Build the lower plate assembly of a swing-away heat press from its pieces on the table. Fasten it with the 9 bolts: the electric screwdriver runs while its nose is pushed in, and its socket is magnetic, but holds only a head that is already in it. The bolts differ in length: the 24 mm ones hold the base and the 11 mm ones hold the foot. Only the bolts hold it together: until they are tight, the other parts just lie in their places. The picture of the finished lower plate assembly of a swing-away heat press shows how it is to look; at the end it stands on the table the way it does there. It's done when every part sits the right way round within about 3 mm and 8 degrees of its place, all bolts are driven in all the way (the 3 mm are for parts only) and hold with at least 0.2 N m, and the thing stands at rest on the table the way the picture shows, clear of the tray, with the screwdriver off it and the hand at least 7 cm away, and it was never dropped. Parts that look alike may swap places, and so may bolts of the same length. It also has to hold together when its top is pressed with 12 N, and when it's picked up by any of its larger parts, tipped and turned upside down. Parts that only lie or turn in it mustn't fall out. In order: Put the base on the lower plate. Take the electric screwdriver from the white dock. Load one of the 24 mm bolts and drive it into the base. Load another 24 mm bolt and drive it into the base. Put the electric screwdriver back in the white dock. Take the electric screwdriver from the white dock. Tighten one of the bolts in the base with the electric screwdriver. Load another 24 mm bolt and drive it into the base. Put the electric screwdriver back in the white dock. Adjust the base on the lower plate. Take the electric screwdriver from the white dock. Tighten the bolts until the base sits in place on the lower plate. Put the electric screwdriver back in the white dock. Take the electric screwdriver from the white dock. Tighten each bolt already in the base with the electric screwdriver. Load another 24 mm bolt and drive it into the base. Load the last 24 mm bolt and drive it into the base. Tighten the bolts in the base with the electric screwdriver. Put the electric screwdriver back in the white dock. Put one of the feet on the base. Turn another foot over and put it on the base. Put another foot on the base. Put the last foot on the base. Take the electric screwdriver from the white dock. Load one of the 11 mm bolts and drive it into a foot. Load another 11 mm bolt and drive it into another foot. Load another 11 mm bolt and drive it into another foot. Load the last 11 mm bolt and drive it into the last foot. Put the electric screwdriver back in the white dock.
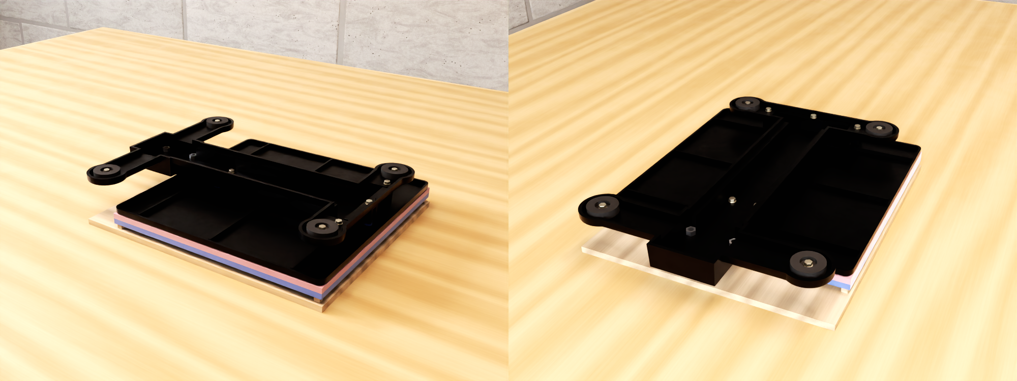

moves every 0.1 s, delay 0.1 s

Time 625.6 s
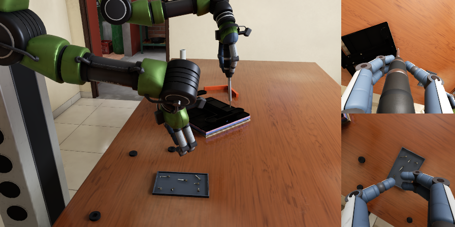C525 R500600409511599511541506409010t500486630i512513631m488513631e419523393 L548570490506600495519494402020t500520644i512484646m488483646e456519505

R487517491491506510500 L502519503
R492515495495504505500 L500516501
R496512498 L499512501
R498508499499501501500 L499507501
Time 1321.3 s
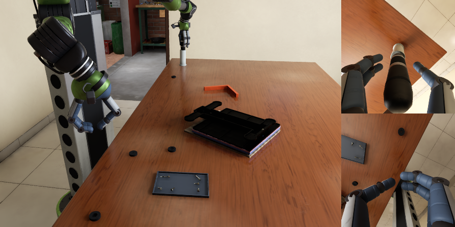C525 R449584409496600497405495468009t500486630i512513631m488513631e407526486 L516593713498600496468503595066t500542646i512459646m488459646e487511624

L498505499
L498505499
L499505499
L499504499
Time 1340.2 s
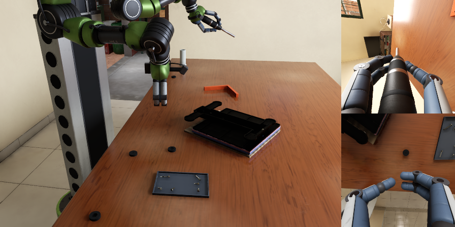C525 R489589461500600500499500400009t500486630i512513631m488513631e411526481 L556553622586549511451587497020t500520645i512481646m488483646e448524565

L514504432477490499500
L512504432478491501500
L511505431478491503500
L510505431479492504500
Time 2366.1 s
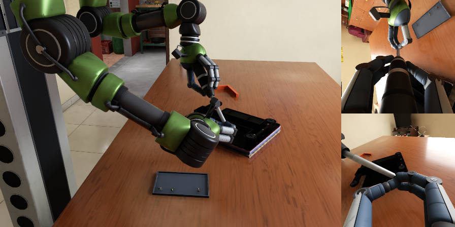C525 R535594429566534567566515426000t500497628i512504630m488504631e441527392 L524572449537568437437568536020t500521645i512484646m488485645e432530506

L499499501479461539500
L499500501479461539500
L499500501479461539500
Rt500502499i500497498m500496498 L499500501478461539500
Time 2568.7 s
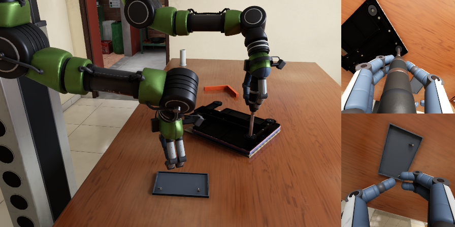C525 R496607406500600500533500405010t500486629i512513630m488513631e418530396 L560585452499600500516500401019t500521645i512484646m488486645e475521494

hold
hold
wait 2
L499498500
hold
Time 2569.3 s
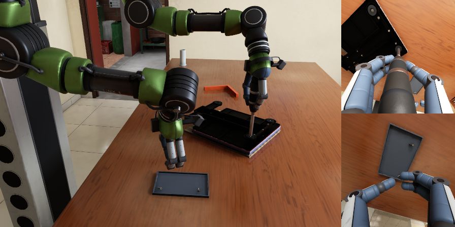C525 R496607406500600500533500405010t500486629i512513630m488513631e418530396 L560585451499600501516501401019t500521645i512484646m488486645e475521493

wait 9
L499499500
L499501500
L499503500
L498506500
hold
hold
L498503501
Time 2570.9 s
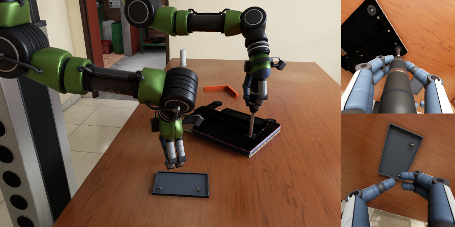C525 R496607406500600500533500405010t500486629i512513630m488513631e418530396 L560585451499600501516501401019t500521645i512484646m488486645e475521493

hold
L498503501
L498504501
hold
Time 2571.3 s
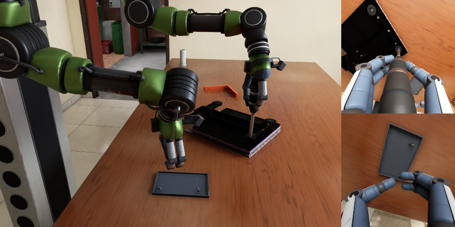C525 R496607406500600500533500405010t500486629i512513630m488513631e418530396 L560586451499600501516501401019t500521645i512484646m488486645e475521493

hold
hold
hold
L498504500
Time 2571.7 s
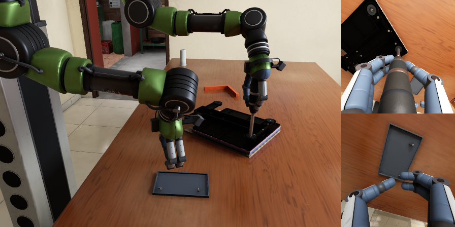C525 R496607406500600500533500405010t500486629i512513630m488513631e418530396 L560586451499600501516501401019t500521645i512484646m488486645e475521493

hold
hold
hold
hold
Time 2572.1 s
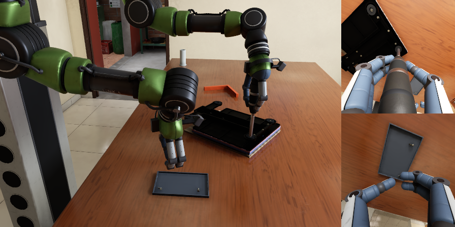C525 R496607406500600500533500405010t500486629i512513630m488513631e418530396 L560586451499600501516501401019t500521645i512484646m488486645e476521493

L498504501
hold
hold
hold
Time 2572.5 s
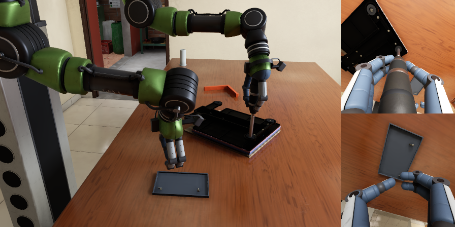C525 R496607406500600500533500405010t500486629i512513630m488513631e418530396 L560586451499600501516501401019t500521645i512484646m488486645e476521493

hold
L498504501
hold
hold
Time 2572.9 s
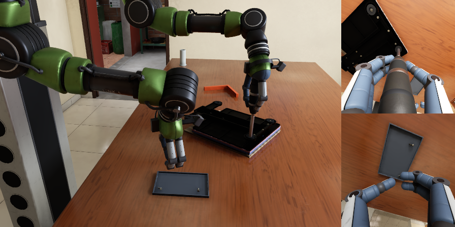C525 R496607406500600500533500405010t500486629i512513630m488513631e418530396 L560586451499600501516501401019t500521645i512484646m488486645e476521493

hold
L498504500
hold
hold
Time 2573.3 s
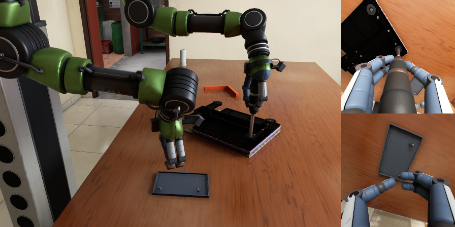C525 R496607406500600500533500405010t500486629i512513630m488513631e418530396 L560587451499600501516501401019t500521645i512484646m488486645e476521493

hold
hold
hold
L498503501
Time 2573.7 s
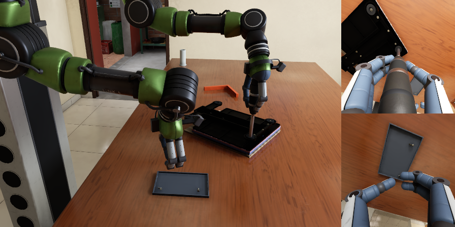C525 R496607406500600500533500405010t500486629i512513630m488513631e418530396 L560587451499600501516501401019t500521645i512484646m488486645e476521493

hold
hold
hold
hold
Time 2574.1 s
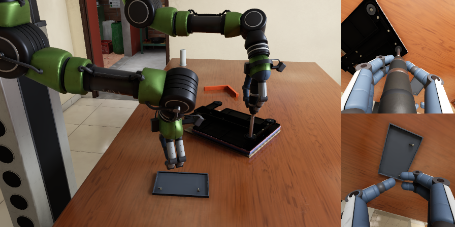C525 R496607406500600500533500405010t500486629i512513630m488513631e418530396 L560587451499600501516501401019t500521645i512483646m488486645e475521493

hold
hold
L498504501
hold
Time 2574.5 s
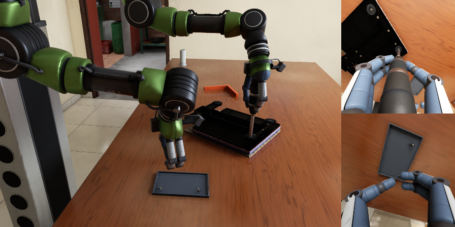C525 R496607406500600500533500405010t500486629i512513630m488513631e418530396 L560587451499600501516501401019t500521645i512483646m488486645e476521493

hold
hold
hold
L498504501
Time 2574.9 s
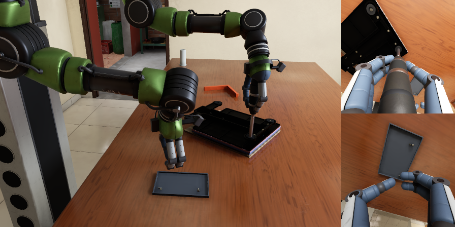C525 R496607406500600500533500405010t500486629i512513630m488513631e418530396 L560587451499600501516501401019t500521645i512483646m488486645e476521493

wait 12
L498503501
L498502501
L498500501
L498500501
L498499501
hold
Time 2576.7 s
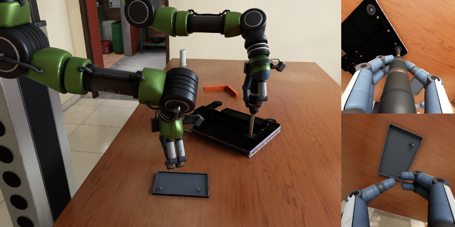C525 R496607406500600500533500405010t500486629i512513630m488513631e418530396 L560586451499600501516501401019t500521645i512484646m488486645e475521493

hold
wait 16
L498503500
hold
L498504500
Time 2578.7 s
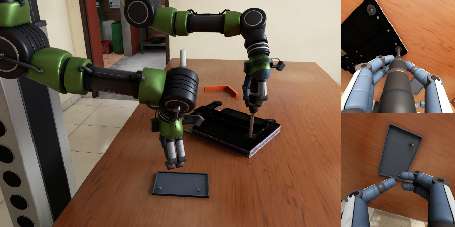C525 R496607406500600500533500405010t500486629i512513630m488513631e418530396 L560586451499600501516501401019t500521645i512483646m488486645e475521493

hold
hold
L499503501
L499504501
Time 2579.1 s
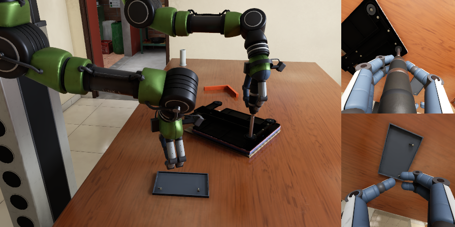C525 R496607406500600500533500405010t500486629i512513630m488513631e418530396 L560586451499600501516501401019t500521645i512483646m488486645e475521493

hold
hold
hold
L498504501
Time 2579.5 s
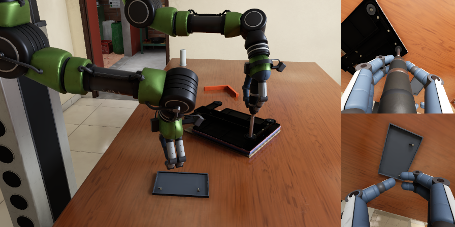C525 R496607406500600500533500405010t500486629i512513630m488513631e418530396 L560587451499600501516501401019t500521645i512483646m488486645e476521493

hold
hold
hold
hold
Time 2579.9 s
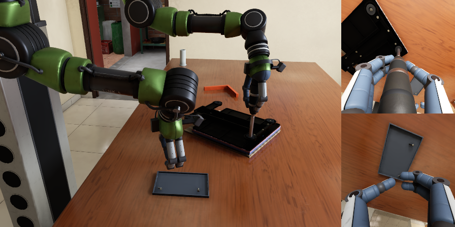C525 R496607406500600500533500405010t500486629i512513630m488513631e418530396 L560587451499600501516501401019t500521645i512483646m488486645e476521493

hold
hold
hold
hold
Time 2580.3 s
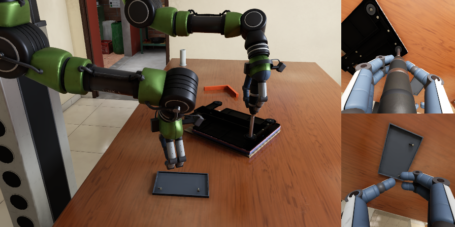C525 R496607406500600500533500405010t500486629i512513630m488513631e418530396 L560587451499600501516501401019t500521645i512483646m488486645e476521493

hold
hold
hold
hold
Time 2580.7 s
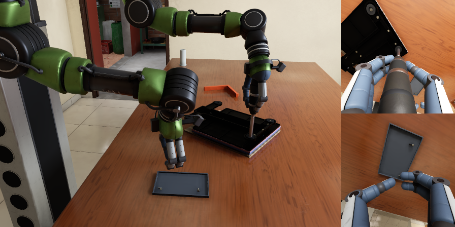C525 R496607406500600500533500405010t500486629i512513630m488513631e418530396 L560587451499600501516501401019t500521645i512483646m488486645e476521493

L498503501
L498501501
L498497501
L499492501
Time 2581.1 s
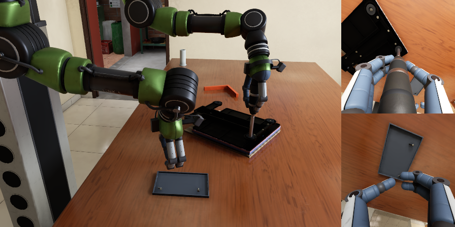C525 R496607406500600500533500405010t500486629i512513630m488513631e418530396 L560587451499600501516501401019t500521645i512483646m488486645e476521493

L499485501
L499477501
L499473501
L498476500
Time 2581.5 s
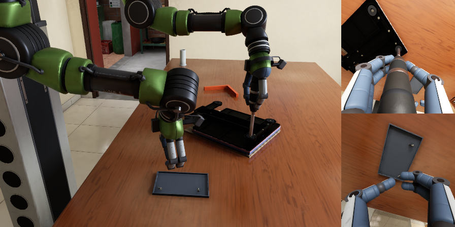C525 R496607406500600500533500405010t500486629i512513630m488513631e418530396 L560582451499600501516501401019t500521645i512483646m488486645e475521493

L498483500
hold
hold
hold
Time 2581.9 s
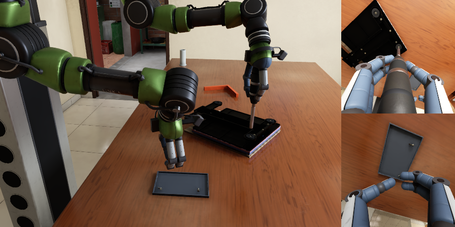C525 R496607406500600500533500405010t500486629i512513630m488513631e418530396 L560578451499600501516501401019t500521645i512483646m488486645e475521493

hold
hold
hold
hold
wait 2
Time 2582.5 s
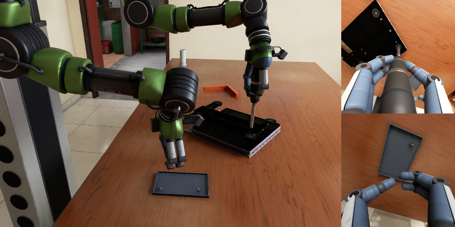C525 R496607406500600500533500405010t500486629i512513630m488513631e418530396 L560578451499600501516501401019t500521645i512483646m488486645e475521493

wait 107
L500499501
L501501502
L504504505
L507507507
L509509509
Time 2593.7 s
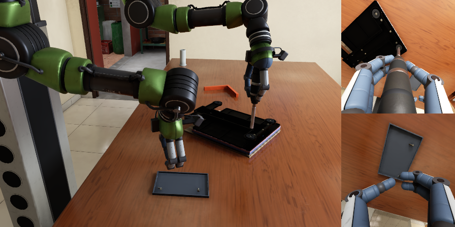C525 R496607406500600500533500405010t500486629i512513630m488513631e418530396 L561579452499600501516501401019t500521645i512483646m488486645e476521494

L509509509
L507508507
L505505506
hold
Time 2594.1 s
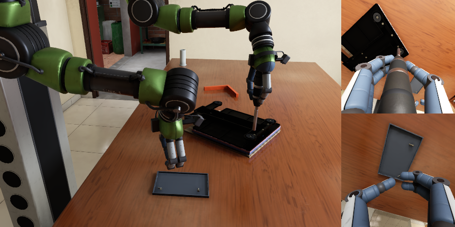C525 R496607406500600500533500405010t500486629i512513630m488513631e418530396 L564582454499600500516501401019t500521645i512483646m488486645e478520494

hold
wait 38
L499499500
L499501500
L500503500
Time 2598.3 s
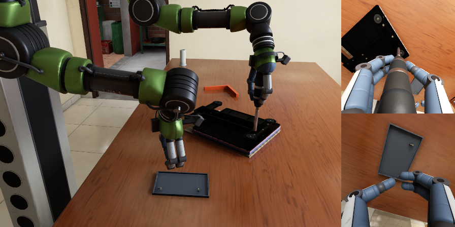C525 R496607406500600500533500405010t500486629i512513630m488513631e418530396 L564583455499600501516501401019t500521645i512483646m488486645e478520494

L500505500
L500506501
L499506501
L499504500
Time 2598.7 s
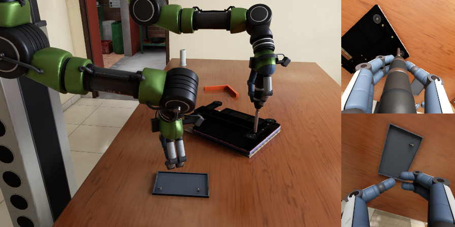C525 R496607406500600500533500405010t500486629i512513630m488513631e418530396 L564585455499600501516501401019t500521645i512483646m488486645e479519494

L499503500
L499502500
L498503500
L499502500
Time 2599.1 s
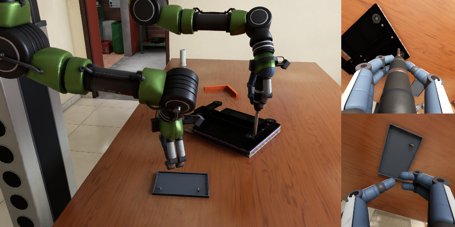C525 R496607406500600500533500405010t500486629i512513630m488513631e418530396 L564586455499600501516501401019t500521645i512483646m488486645e479519494

L499502500
L499498500
hold
hold
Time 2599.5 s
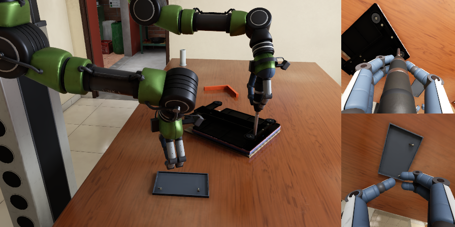C525 R496607406500600500533500405010t500486629i512513630m488513631e418530396 L564586455499600501516501401019t500521645i512483646m488486645e479519494

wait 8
L499499501
L499501501
L498503501
L498505501
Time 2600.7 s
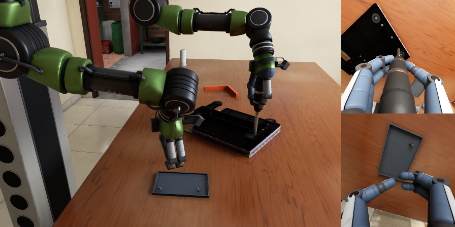C525 R496607406500600500533500405010t500486629i512513630m488513631e418530396 L564586455499600500516501401019t500521645i512484646m488486645e479519494

hold
hold
hold
L498503500
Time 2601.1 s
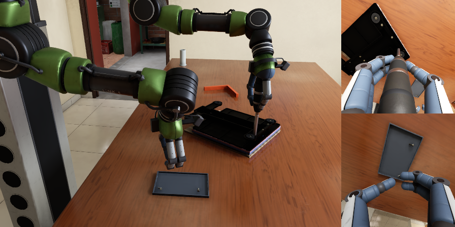C525 R496607406500600500533500405010t500486629i512513630m488513631e418530396 L564587455499600500516500401019t500521645i512484646m488486645e479519494

L498503500
hold
L498504501
hold
